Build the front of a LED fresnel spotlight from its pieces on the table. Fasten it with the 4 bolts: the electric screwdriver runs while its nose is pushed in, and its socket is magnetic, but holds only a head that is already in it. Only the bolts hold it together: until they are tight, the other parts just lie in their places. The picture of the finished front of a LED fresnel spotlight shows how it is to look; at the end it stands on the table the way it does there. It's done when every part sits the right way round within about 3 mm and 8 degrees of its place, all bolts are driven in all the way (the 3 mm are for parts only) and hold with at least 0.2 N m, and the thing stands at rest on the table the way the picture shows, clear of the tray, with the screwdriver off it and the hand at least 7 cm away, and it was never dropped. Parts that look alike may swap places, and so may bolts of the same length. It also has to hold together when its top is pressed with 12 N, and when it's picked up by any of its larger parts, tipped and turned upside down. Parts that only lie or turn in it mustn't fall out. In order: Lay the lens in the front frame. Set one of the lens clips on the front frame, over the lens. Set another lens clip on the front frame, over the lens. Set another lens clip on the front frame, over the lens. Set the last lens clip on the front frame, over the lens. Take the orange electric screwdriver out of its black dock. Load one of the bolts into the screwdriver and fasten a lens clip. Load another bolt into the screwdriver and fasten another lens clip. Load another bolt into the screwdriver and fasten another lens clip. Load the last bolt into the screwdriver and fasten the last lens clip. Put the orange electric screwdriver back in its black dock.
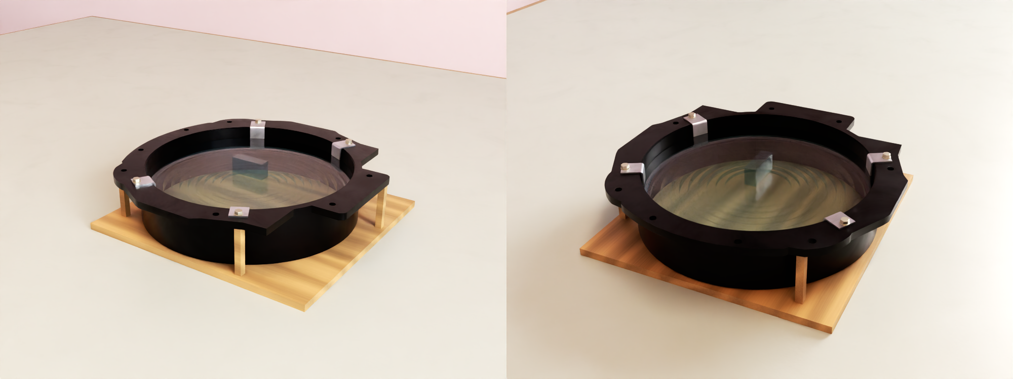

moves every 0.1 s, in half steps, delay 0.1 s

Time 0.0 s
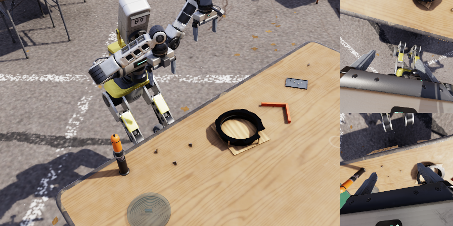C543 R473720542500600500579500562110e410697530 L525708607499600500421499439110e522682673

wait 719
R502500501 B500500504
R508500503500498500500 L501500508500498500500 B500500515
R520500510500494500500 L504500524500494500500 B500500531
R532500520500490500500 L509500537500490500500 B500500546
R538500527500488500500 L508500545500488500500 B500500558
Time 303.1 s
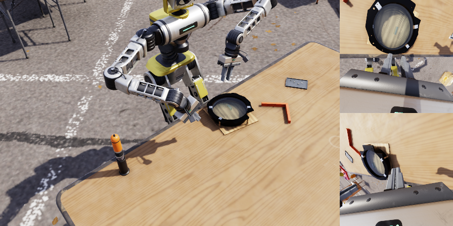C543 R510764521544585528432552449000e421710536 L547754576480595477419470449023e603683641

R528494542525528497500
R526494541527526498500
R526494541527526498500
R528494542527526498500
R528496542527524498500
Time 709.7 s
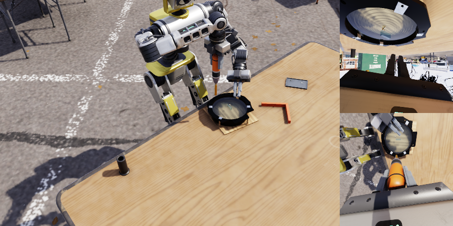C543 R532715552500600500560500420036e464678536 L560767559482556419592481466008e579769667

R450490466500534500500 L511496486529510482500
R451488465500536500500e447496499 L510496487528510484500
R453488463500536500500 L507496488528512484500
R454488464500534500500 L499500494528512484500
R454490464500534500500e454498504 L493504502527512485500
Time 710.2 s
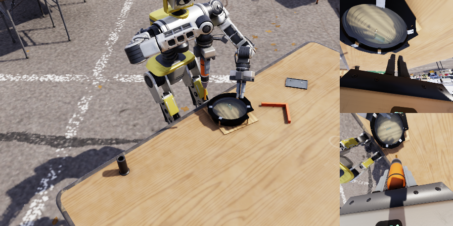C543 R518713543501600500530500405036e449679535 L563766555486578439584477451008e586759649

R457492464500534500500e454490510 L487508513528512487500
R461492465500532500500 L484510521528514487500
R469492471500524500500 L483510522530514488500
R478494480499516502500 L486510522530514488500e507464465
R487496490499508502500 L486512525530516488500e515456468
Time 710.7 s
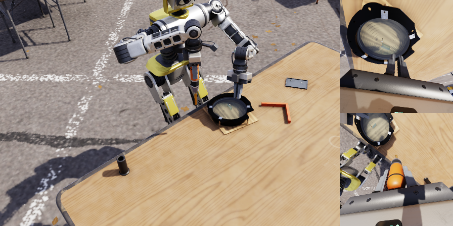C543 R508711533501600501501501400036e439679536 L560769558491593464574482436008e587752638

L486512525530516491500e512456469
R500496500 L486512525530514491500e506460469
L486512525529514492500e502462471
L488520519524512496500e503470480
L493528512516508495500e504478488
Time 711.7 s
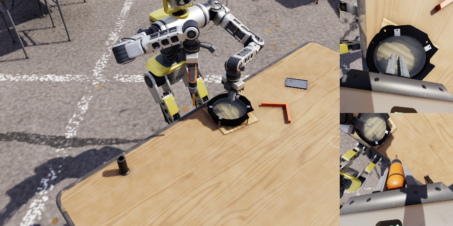C543 R506711532500600500498500400036e437679536 L555778567500600500560501420008e591738628

hold
hold
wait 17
L500502500
L500510500
L500518500
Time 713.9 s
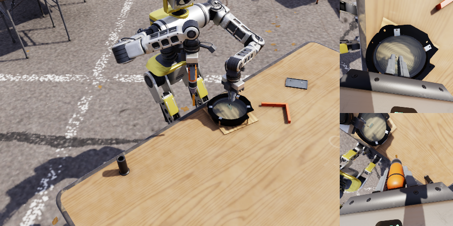C543 R506711532500600500497500400036e437679536 L555779567500600500560500420008e591737628

L500524500500498500500
L498526499
L500522500
L500516500
L500510500
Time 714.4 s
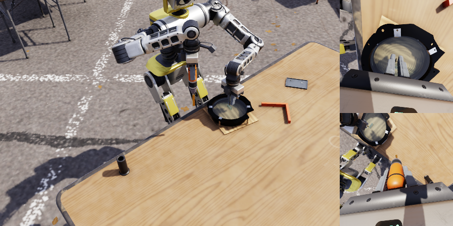C543 R506711532500600500497500400036e437679536 L555785567500600500561500420008e590740629

L500508500
L500504500
hold
hold
R500498500
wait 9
L500500500500500500497
hold
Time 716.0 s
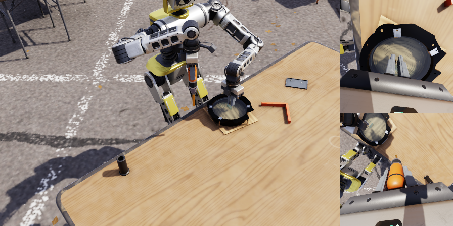C543 R506711532500600500497500400036e437679536 L555786567500600500561500420008e590740629

L499500502500500500497
hold
hold
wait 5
L500496500
L500488500
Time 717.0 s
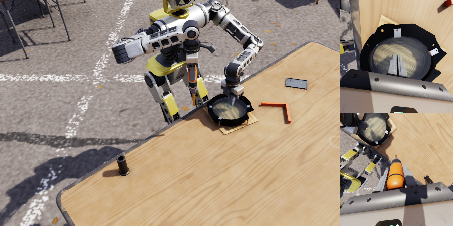C543 R506711532500600500497500400036e437679536 L555786567500600500561500420002e590740629

L500476500
L500464500
L500458500e510470490
L498454499e514458488
L500458500e515458491
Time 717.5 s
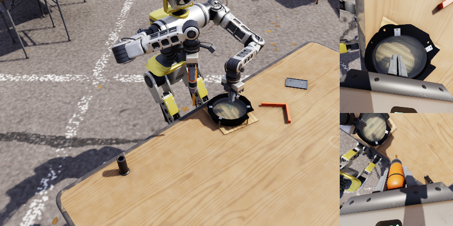C543 R506711532500600500497500400036e437679536 L555779567500600500561500420002e591736628

L499468502
L499478502502500501500e508476496
hold
hold
L500500500
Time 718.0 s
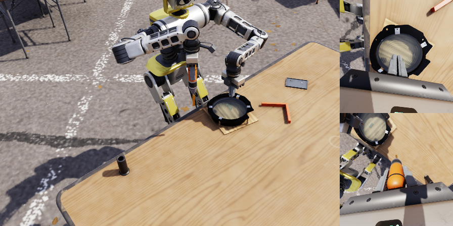C543 R506711532500600500497500400036e437679536 L555771567500600500561501420002e594728626

hold
hold
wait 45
L500498500
L500494500497498500500
L500488500494498501500
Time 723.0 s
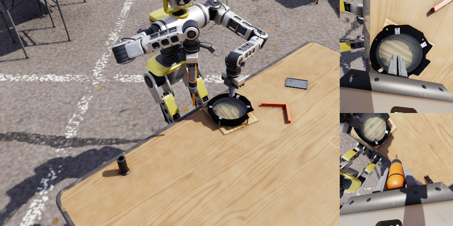C543 R506711532500600500497500400036e437679536 L555771567499600500561501421002e594728626

L500488500488494503500
L500492500481490505500
L500500500474488508500
R502496501 L500504500471486508500
R505492504 L498504499470484509500
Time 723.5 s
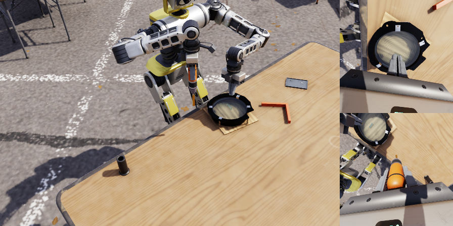C543 R506711532500600500497500400036e437679536 L555769566496598483567490427002e597730632

R513490513 L498504499470484512500
R529490528e523482503 L501504498470486512500
R546492541 L501504498469486514500
R557498550 L498504499469486514500
R565506553 L498502499469486514500
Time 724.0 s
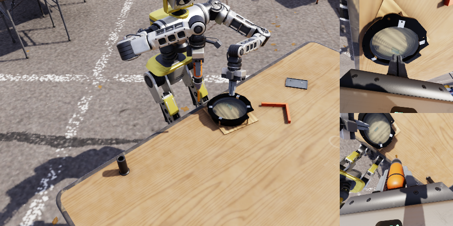C543 R514710539500600500498500400036e443676537 L555770566489589455579480442002e602737645

R567508554 L498502499471486515500
R571508553 L498502499469488517500
R573508552e570482514 L498502499469488517500
R577508550 L500500500471488518500
R579506549498502499500 L500500500471490518500
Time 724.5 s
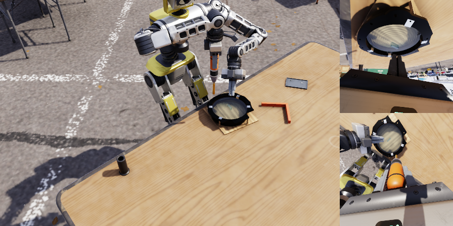C543 R533713553500600500497500400036e461672538 L554771565485571431588478458002e602745661

R579506549 L500500500471490518500
R574502548 L500502500471492518500
R565500543 L500500500470492519500
R547500531 L500500500471492521500e463540555
R526500518 L499500502471494521500e451548553
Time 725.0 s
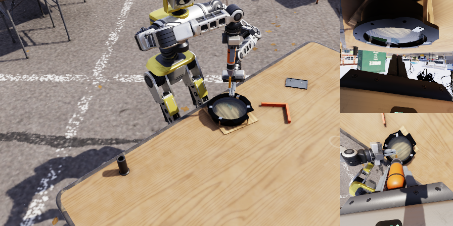C543 R553714566500600500497500400036e482670546 L554771565481546413595485471002e598753676

L499500502471494521500
L500500503471494521500e447540542
L500498503472496519500
L500498503476496517500e456528527
L500500503483498512500
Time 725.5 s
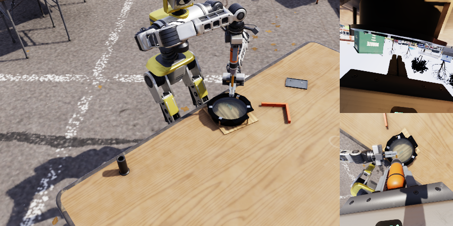C543 R555715567500600500497500400036e486670548 L554771566479518404598497478002e585763688

L499500502489498507500
L500500500
L500500500499500502500
hold
hold
hold
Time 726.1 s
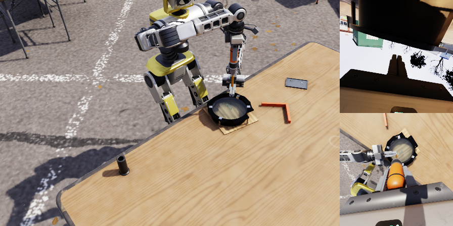C543 R555715567500600500497500400036e486670548 L555771566479510403598501479002e580766690

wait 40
R502500501
R502506501
R500516500
R498526499
R500530500
R500526500
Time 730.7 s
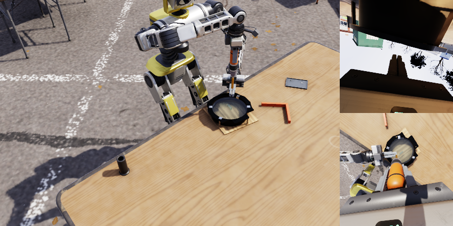C543 R555718567500600500497500400036e486672547 L555771566479510403598501479002e581766690

R499520502e498504496
R499512502
R499506502
R500502500
hold
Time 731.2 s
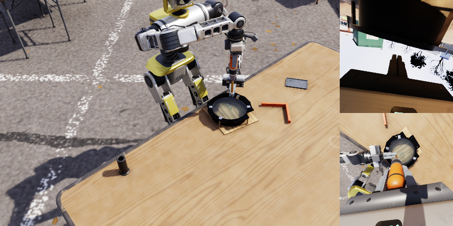C543 R555724567500600500497500400036e486674546 L555771566479510403598501479002e581766690

hold
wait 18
R500498500
R500504500
R500508500
R500506500
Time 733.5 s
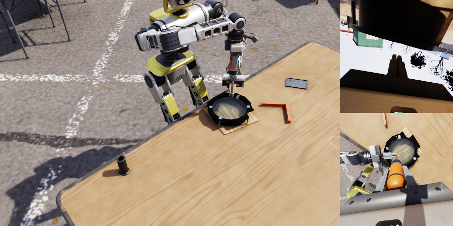C543 R555725567500600500497500400036e486674546 L555771566479510403598501479002e580766690

R499504502500482500500
R499502502500442500500
R500502500500408500500 L500496500
R500500500502396501500
R500500500502394501500e502516494
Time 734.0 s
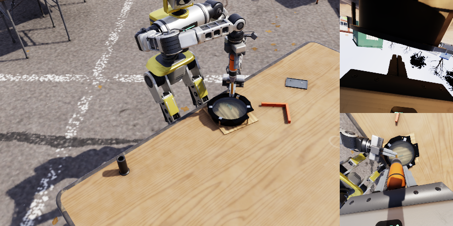C543 R555726567500600499544499410036e486677545 L555771566480511403598501480001e581766690

R499500502502394501500
R497500500502394501500
R497500500502392501500
R498500499502424501500
R500500500502506501500
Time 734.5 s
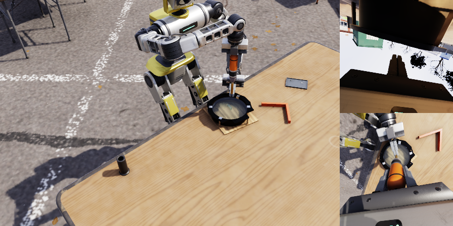C543 R555726567500600500599500486036e487682543 L555771566479511403598501479002e581766690

R499500502500558500500
R499500502500544500500
hold
hold
hold
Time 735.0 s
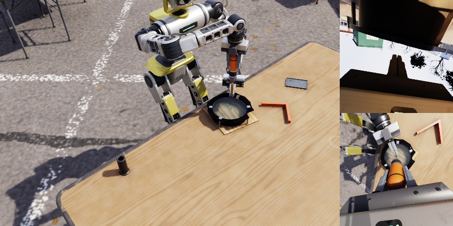C543 R555726567501600500593500463036e487681543 L555771566479511403598501479001e581766690

hold
hold
hold
hold
hold
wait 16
